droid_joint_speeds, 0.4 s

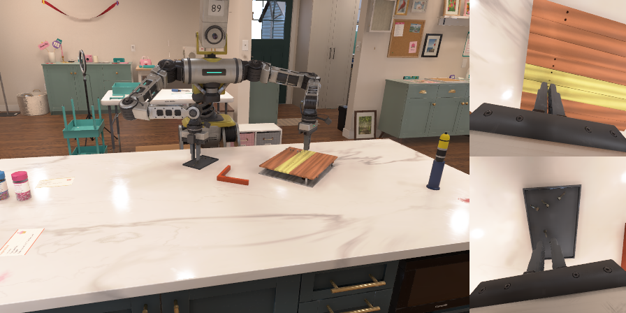R joints 53 40 -77 116 -120 92 -72, 351 -128 32, 0 0 -100, 58 82 1, 14. L joints 63 71 -75 99 -101 80 -108, 417 379 71, 1 0 -100, 69 -72 1, 5. Torso joints 386. Base. Camera 1789 -300 559, -91 22 -34, 23 97 2

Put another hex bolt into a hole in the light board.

[-0.05, -0.04, -0.05, 0.04, -0.08, -0.01, 0.09, 0.90, 0.00, -0.02, 0.00, 0.00, -0.01, 0.00, 0.02, 1.00, 0.000, 0.000, 0.000, 0.000]
